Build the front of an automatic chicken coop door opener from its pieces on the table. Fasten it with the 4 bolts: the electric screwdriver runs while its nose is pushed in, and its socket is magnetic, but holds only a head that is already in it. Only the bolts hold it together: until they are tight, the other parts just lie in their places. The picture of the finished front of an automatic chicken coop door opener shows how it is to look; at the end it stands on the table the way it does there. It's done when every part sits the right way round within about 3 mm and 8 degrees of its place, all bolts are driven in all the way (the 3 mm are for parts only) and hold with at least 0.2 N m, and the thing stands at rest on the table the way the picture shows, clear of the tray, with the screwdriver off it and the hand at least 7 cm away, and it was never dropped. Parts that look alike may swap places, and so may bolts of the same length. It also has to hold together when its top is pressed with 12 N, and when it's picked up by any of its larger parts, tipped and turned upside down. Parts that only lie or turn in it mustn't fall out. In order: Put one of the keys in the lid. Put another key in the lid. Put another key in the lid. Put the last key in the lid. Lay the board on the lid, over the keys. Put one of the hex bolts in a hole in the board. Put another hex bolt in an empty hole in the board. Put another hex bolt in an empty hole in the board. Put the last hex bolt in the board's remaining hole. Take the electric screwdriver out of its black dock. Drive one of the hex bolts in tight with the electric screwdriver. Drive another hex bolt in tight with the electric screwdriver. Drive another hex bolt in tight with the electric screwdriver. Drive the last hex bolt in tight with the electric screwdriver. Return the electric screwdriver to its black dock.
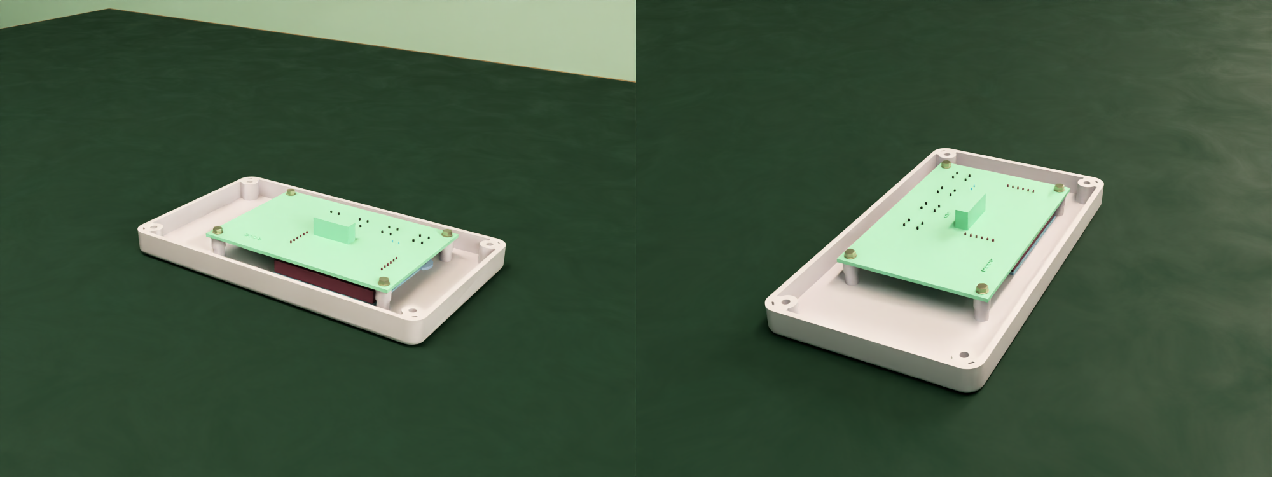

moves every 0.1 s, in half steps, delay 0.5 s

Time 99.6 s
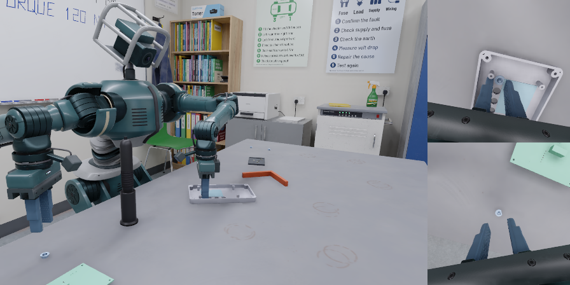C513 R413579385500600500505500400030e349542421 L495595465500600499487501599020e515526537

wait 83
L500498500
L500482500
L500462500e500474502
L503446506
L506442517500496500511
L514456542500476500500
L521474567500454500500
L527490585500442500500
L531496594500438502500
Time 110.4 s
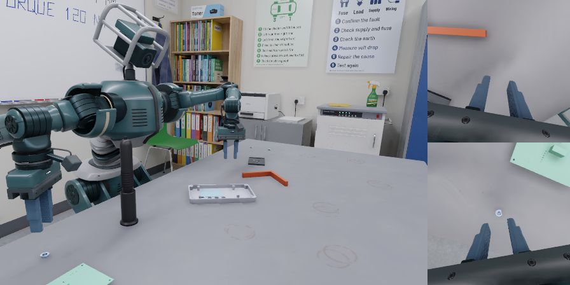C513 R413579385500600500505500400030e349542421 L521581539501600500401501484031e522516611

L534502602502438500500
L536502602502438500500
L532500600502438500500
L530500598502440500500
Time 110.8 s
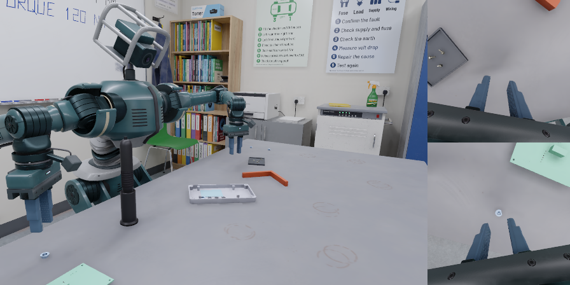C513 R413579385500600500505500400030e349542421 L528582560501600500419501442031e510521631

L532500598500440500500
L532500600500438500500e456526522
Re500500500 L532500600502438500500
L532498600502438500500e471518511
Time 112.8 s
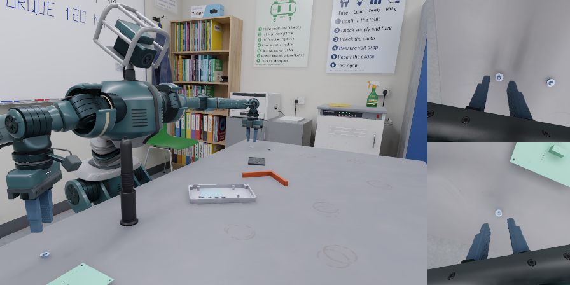C513 R413579385500600500505500400030e349542421 L558589652499600500585501447031e482533652

hold
hold
hold
hold
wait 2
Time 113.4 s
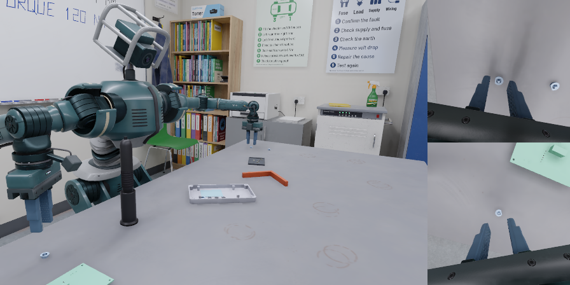C513 R413579385500600500505500400030e349542421 L558591652499600500584500447031e482533652

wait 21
L500506498500490500500
L501514494500478500500
L501518494500478500500
L500516498
L500512500
L500508500
hold
L498502500
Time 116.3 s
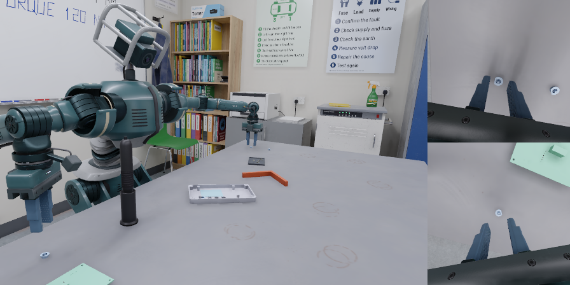C513 R413579385500600500505500400030e349542421 L558593651499600500589501455031e483533652

hold
hold
hold
hold
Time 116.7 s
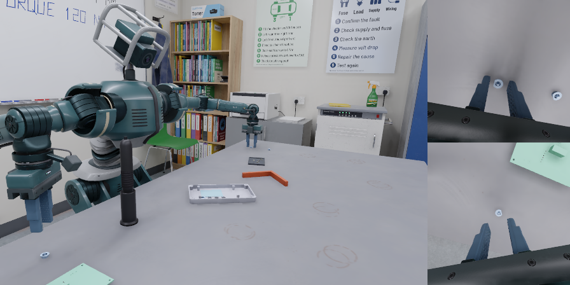C513 R413579385500600500505500400030e349542421 L558595651499600500590500457031e483533652

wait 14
L500500500500500500470
hold
hold
hold
hold
hold
hold
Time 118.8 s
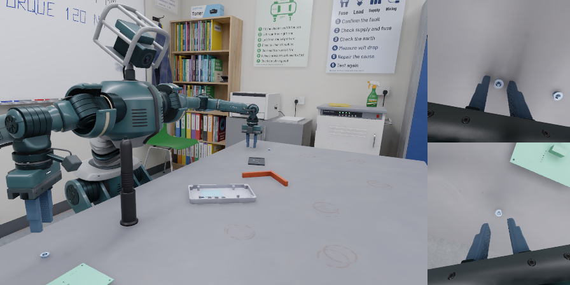C513 R413579385500600500505500400030e349542421 L558596651499600500590500457026e483533652

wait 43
L500492500
L500474500
L498456498e496508502
L497442492
L494444477502502500500
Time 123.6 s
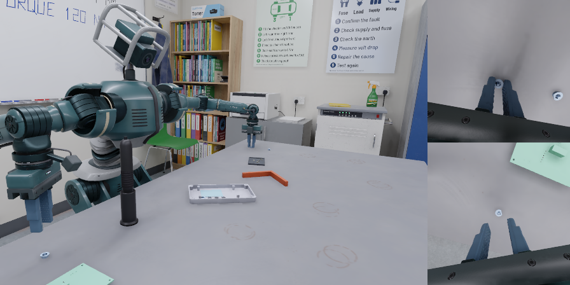C513 R413579385500600500505500400030e349542421 L558596651499600500590500457015e483533652

L487460450500508500500
L479480428500512502500
L475494411500514502500
L474502403500516500500
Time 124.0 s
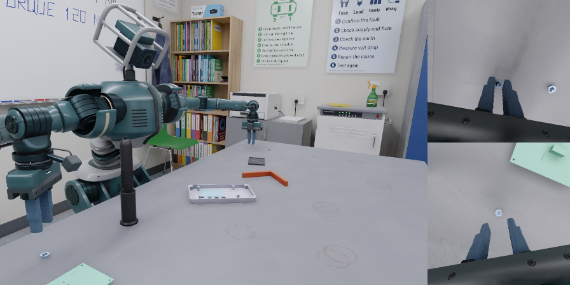C513 R413579385500600500505500400030e349543421 L557589651500600500590500457015e482534652

L472504401498516500500e500506498
L470504400498516500500
L472504397498516500500
L470504398500516502500
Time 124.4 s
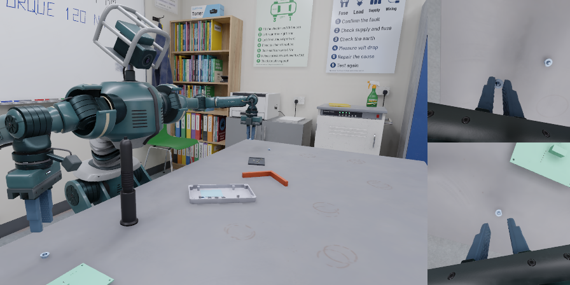C513 R413579385500600500505500400030e349543420 L554582639499600501588501452015e480534653

L472500401500516502500
L472500401498516500500
L470500400498516500500
L470500402498516502500
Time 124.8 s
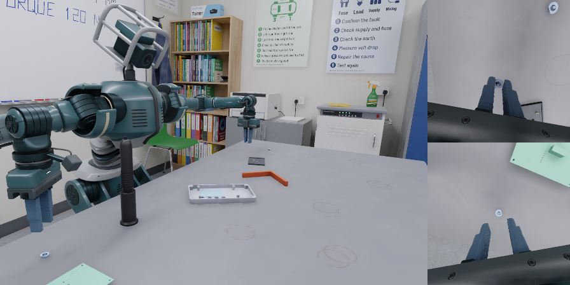C513 R413579385500600500505500400030e349542421 L548582618500600501581500442015e481535652

L470500402500516502500
L470500402500514500500e556470462
L470500402498514500500
L470500402498516500500e560466446
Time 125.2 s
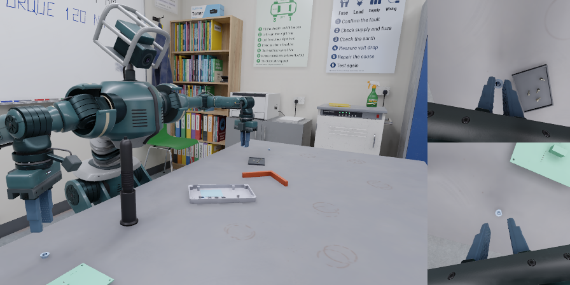C513 R413579385500600500505500400030e349542421 L542583597500600501574500433015e487531650

L470502402500516500500
L470498400500516500500
L470500398498516502500
L470502396498516500500
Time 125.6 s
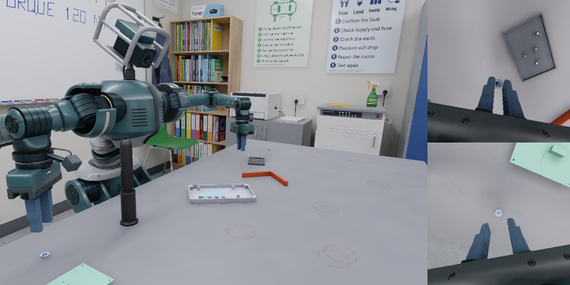C513 R413579385500600500505500400030e349542421 L535582576500600501566501425015e498527643

L470502398498516500500e552474405
L468500400498516500500
L468500402500514500500
L468500400500514500500
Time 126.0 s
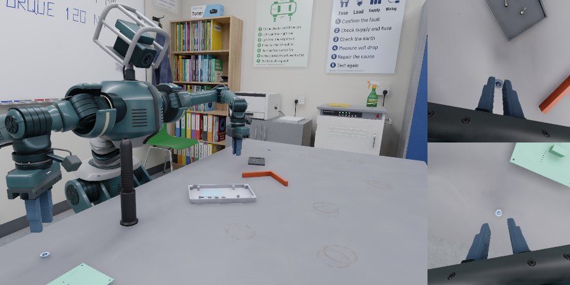C513 R413579385500600500505500400030e349542421 L528583555500600501556501417015e511520629

L468496398498516500500
L470496398498516500500e513488395
L472498401500516500500
L474500401500516500500
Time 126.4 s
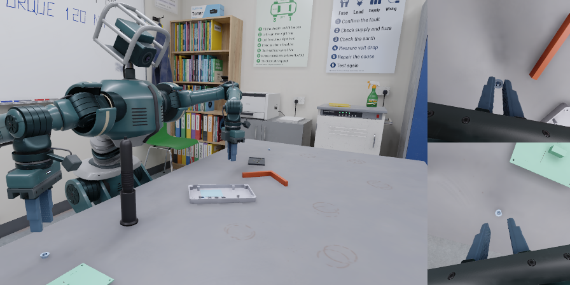C513 R413579385500600500505500400030e349541421 L521583533500600501546501411015e522515609

L474502401498516500500
L474504401498516500500
L472502401498516500500
L472502403498514500500
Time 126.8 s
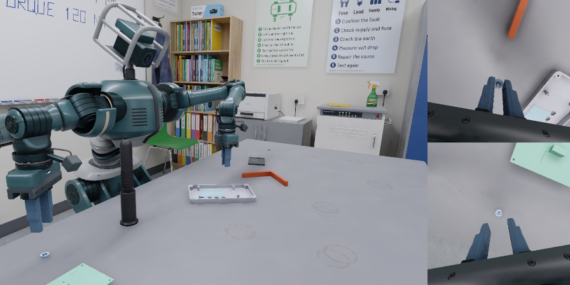C513 R413579385500600500505500400030e349542421 L514583512500600501536501407015e527513587

L472500403498514500500
L475504413500514500500
L481512432500512500500
L487520452498508500500
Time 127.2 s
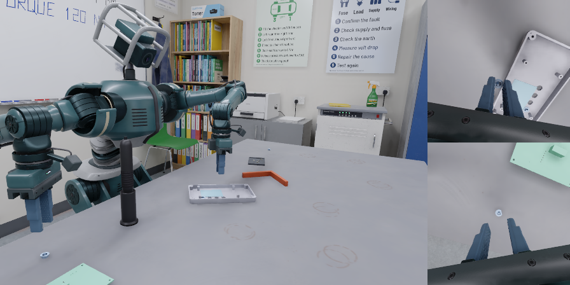C513 R413579385500600500505500400030e349542421 L508583490500600501525501403015e526513564

L494532475
L497538490
L500536496
L500524498
